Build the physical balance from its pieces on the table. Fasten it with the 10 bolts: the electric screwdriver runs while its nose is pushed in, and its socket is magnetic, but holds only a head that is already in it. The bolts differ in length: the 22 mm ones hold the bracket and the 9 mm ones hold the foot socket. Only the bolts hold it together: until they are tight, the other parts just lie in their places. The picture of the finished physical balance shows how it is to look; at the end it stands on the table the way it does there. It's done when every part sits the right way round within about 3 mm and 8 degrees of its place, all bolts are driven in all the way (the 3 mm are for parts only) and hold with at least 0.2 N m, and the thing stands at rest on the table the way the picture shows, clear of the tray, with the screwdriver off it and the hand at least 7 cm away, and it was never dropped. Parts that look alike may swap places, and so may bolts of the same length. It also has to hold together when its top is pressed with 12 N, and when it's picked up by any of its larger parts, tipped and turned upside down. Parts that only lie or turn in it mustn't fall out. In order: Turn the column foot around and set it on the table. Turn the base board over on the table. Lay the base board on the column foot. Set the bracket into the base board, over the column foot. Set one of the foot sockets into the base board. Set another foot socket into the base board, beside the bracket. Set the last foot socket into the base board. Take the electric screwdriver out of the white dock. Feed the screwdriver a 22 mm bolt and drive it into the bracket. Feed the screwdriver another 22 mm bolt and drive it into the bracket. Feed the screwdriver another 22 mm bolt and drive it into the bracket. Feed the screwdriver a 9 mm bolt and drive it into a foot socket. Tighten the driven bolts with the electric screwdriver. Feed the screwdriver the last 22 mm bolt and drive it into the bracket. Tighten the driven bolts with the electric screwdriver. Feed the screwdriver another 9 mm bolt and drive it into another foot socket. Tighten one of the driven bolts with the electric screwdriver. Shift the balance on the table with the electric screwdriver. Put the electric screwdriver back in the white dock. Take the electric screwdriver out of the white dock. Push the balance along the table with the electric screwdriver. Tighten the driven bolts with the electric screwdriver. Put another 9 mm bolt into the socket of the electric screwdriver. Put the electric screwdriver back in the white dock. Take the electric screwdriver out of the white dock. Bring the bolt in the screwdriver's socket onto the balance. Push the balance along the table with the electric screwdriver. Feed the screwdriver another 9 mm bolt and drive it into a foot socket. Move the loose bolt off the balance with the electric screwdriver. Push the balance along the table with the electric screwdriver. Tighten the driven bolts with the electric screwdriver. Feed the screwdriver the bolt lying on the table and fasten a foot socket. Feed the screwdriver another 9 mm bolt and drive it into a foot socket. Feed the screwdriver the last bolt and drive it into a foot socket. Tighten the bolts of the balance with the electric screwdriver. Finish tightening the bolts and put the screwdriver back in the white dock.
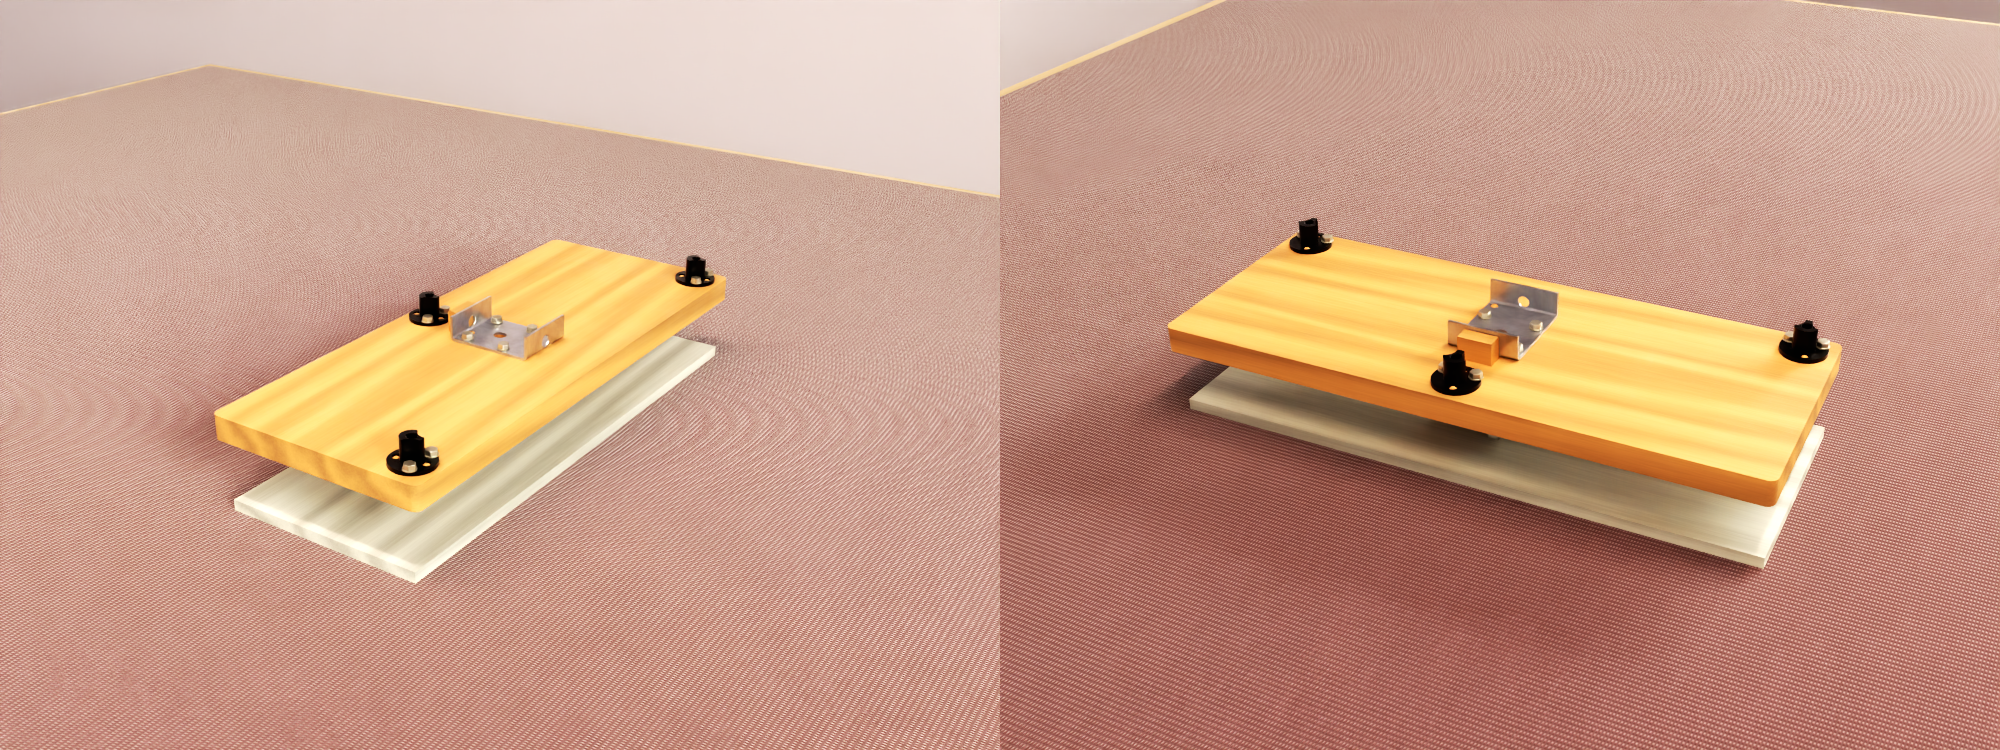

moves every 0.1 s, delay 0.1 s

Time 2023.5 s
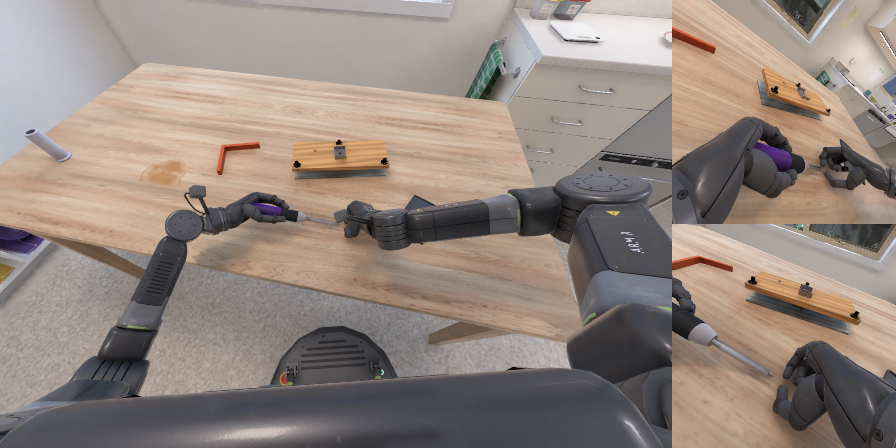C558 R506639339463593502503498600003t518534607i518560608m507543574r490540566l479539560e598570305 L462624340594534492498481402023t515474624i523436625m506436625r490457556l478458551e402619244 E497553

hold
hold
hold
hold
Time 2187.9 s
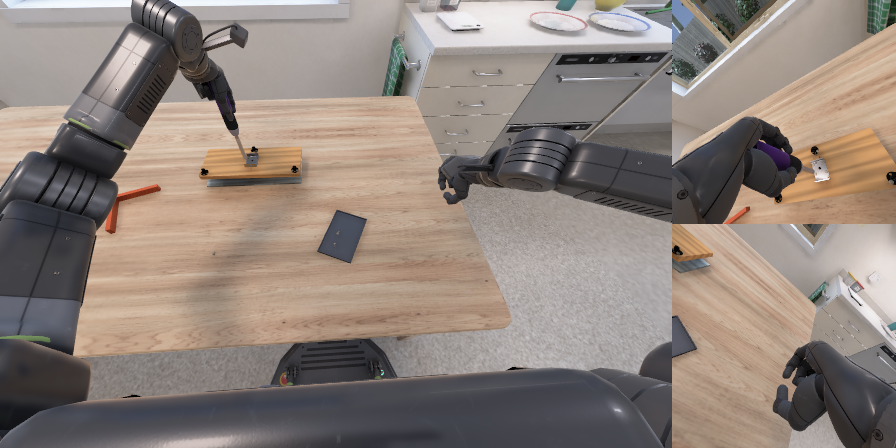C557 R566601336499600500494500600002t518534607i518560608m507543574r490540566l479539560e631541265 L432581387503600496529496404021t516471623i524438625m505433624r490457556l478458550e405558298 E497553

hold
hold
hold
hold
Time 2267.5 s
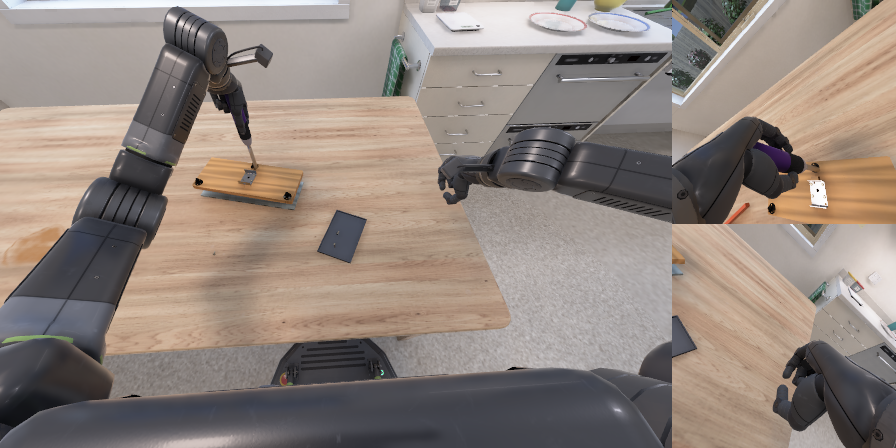C557 R566601336499600500494500600002t518534607i518560608m507543574r490540566l479539560e631541266 L440586383495600491523492403028t515478624i524436626m506433625r490459566l479461560e416571300 E497553

Lt502476493i498511496m500512496r500500497l501500497
Lt502475492i498512495m500512495r500500497l501499497
Li498512496r500500497l501499498
Lr500500497l501500498e510510501
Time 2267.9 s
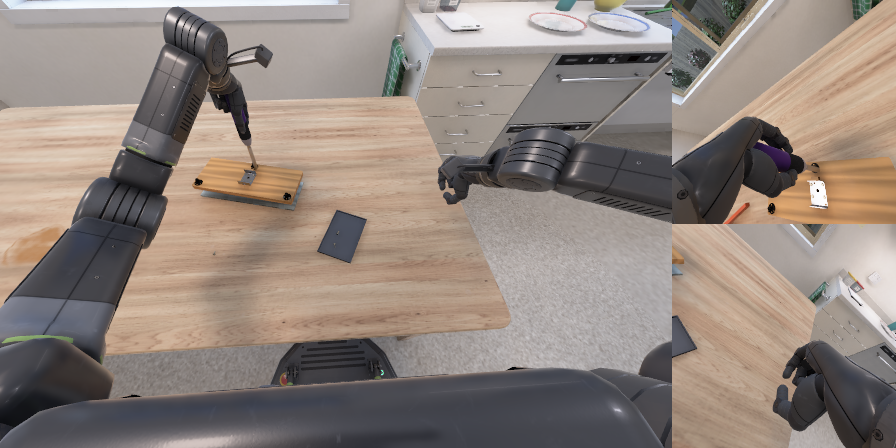C557 R566601336499600500494500600002t518534607i518560608m507543574r490540566l479539560e631541266 L440586383495599491523492403022t515474624i524438625m506435625r490459563l479460557e416571300 E497553

Lr500500497l500500498
L500502497501500500500r500500497l500500498
L501500494503500501500l500500498
L502501489506500502500i498511496r500499497l500499498
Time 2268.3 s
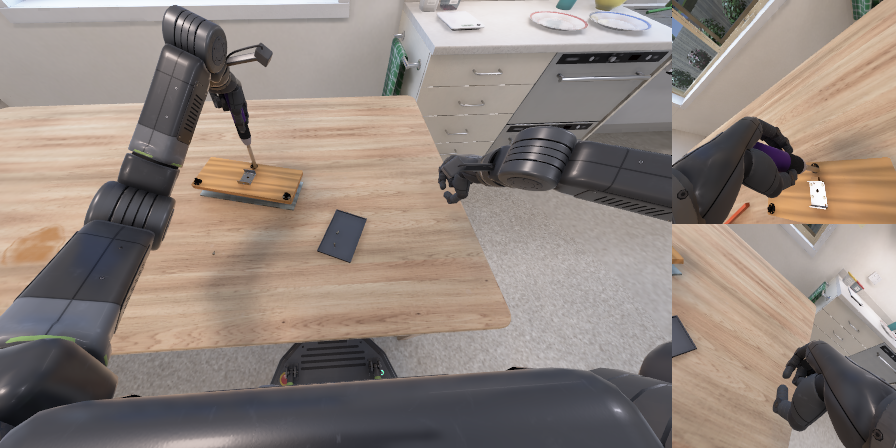C557 R566601336499600500494500600002t518534607i518560608m507543574r490540566l479539560e631541265 L440585382495600492523494403022t515474624i524438625m506435625r490459560l479460554e418574300 E497553

L504501486508500503500l500499498
L505501484509500504500r500499498l500499498
L505502484510500504500r500499498
L505503484510500504500l500499499
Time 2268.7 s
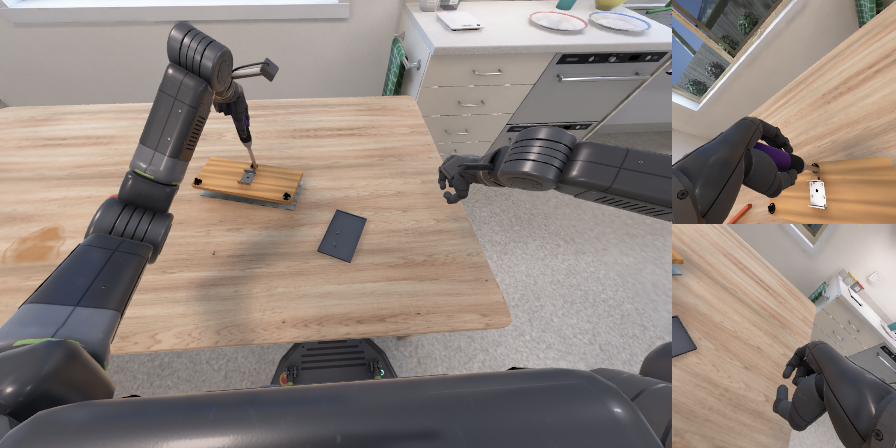C557 R566601336499600500494500600002t518534607i518560608m507543574r490540566l479539560e631541266 L442585378490599503523505403022t515474624i524438625m506435625r490459558l478459552e415579297 E497553

L505504485510500504500
L505504485510500504500r500499499
L505505485510500503500
L504505486509500503500
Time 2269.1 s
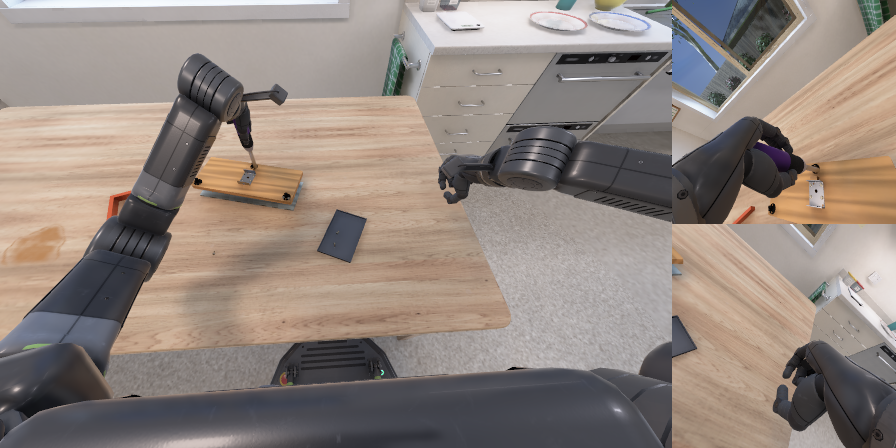C557 R566601336499600500494500600002t518534607i518560608m507543574r490540566l479539560e631541266 L444586373485597517522520405022t515474624i524438625m506435625r490458557l478458551e412586292 E497553

L504505486509500504500
L503503489507500503500
L501499492504500501500m499512495
L500493495502500500500
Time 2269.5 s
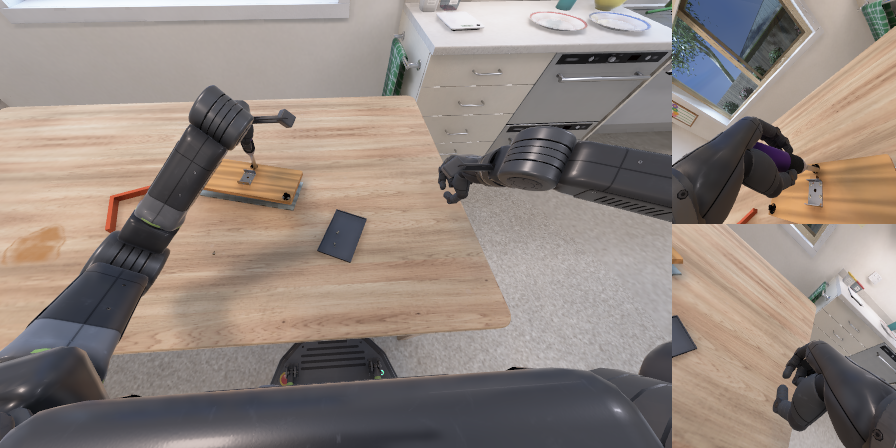C557 R566601336499600500494500600002t518534607i518560608m507543574r490540566l479539560e631541266 L445588369481594528521532408022t515474624i524438625m506435625r490457556l478458551e409591287 E497553

L500486496
L500482497
L500482498
L500486498
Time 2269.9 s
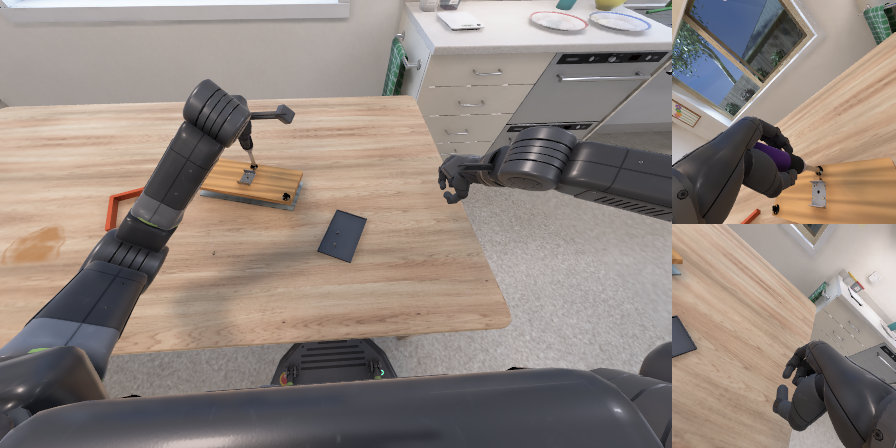C557 R566601336499600500494500600002t518534607i518560608m507543574r490540566l479539560e631541265 L446583367481594529521533408022t515474624i524438625m506435625r490457556l478458551e409590287 E497553

hold
hold
hold
hold
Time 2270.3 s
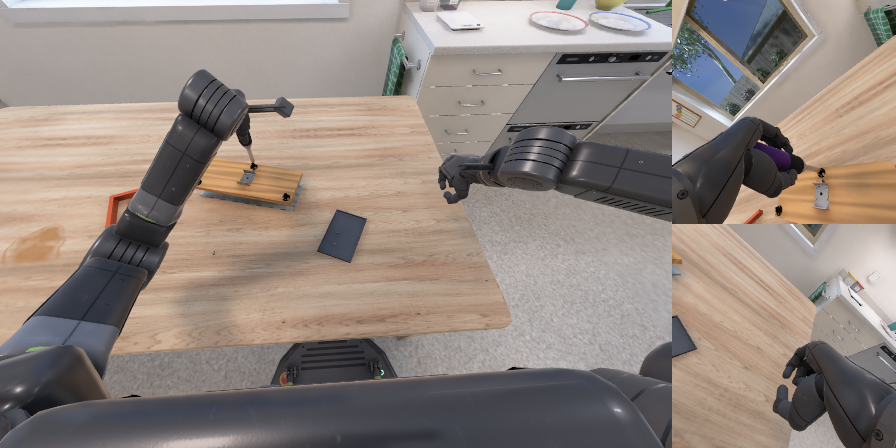C557 R566601336499600500494500600002t518534607i518560608m507543574r490540566l479539560e631541265 L446581367481594529521533408022t515474624i524438625m506435625r490457556l478458551e410588289 E497553

hold
hold
L499498499
hold
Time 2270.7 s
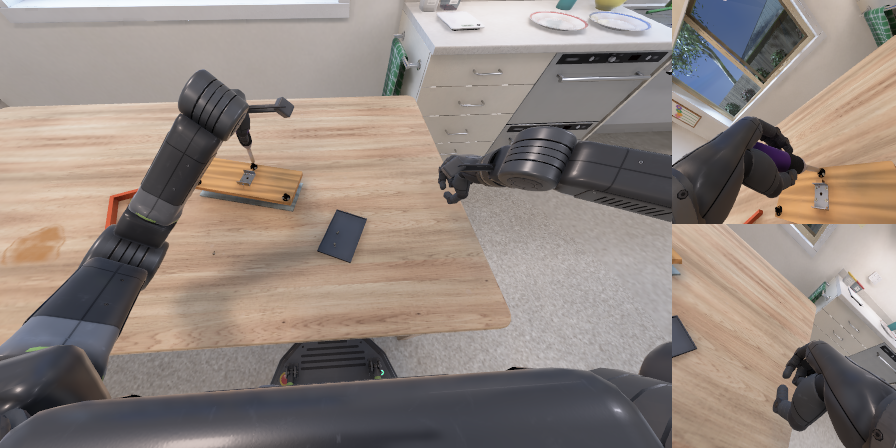C557 R566601336499600500494500600002t518534607i518560608m507543574r490540566l479539560e631541265 L446581367481594529521533408022t515474624i524438625m506435625r490457556l478458551e410588289 E497553

hold
hold
hold
hold
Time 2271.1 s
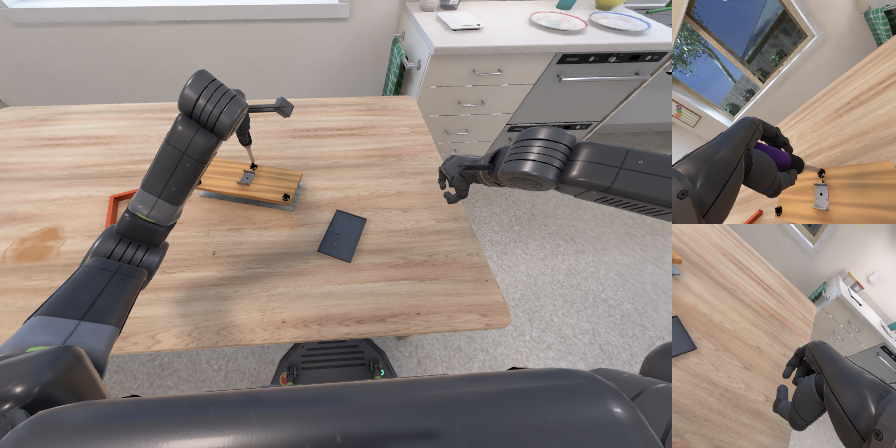C557 R566601336499600500494500600002t518534607i518560608m507543574r490540566l479539560e631541265 L446581367481594529521533408022t515474624i524438625m506435625r490457556l478458551e410588289 E497553

hold
hold
hold
hold
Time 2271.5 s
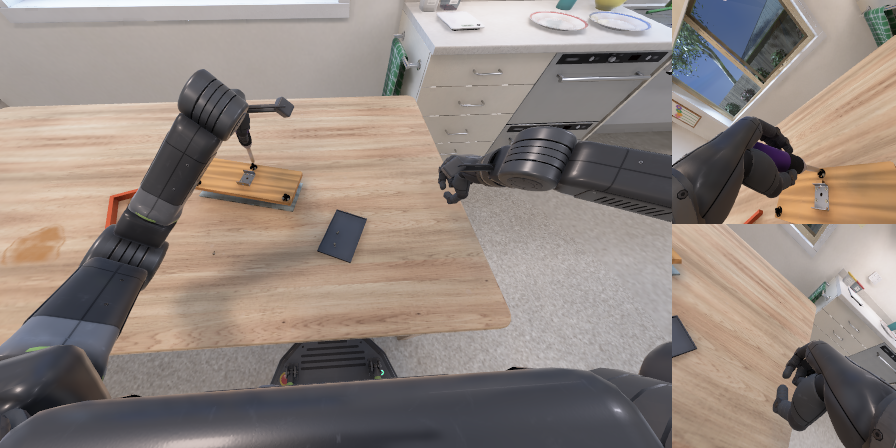C557 R566601336499600500494500600002t518534607i518560608m507543574r490540566l479539560e631541265 L446581367481594529521533408022t515474624i524438625m506435625r490457556l478458551e410588289 E497553

hold
hold
hold
hold
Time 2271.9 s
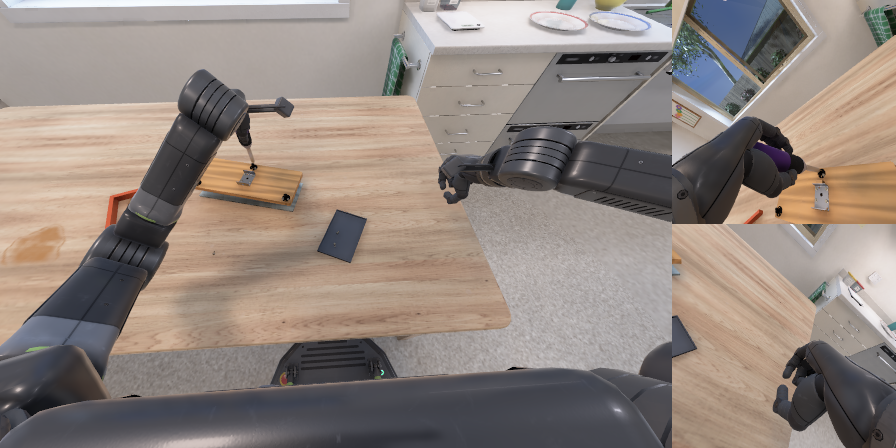C557 R566601336499600500494500600002t518534607i518560608m507543574r490540566l479539560e631541265 L446581367481594529521533408022t515474624i524438625m506435625r490457556l478458551e410588289 E497553

hold
hold
hold
hold
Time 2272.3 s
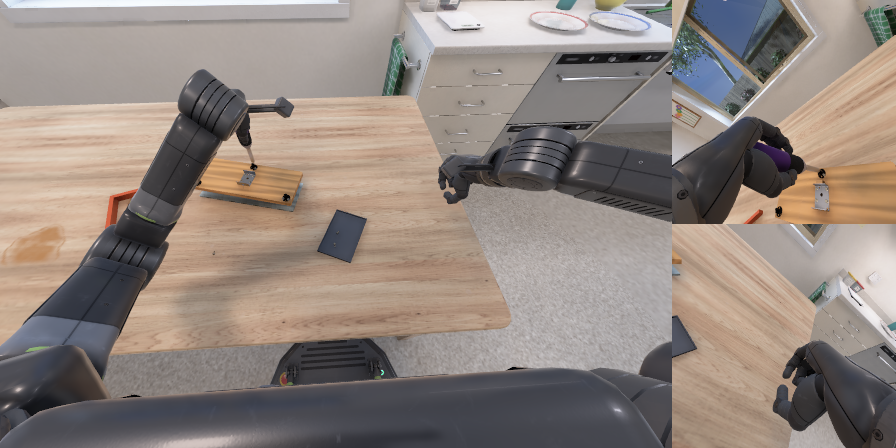C557 R566601336499600500494500600002t518534607i518560608m507543574r490540566l479539560e631541265 L446581367481594529521533408022t515474624i524438625m506435625r490457556l478458551e410588289 E497553

hold
hold
hold
hold
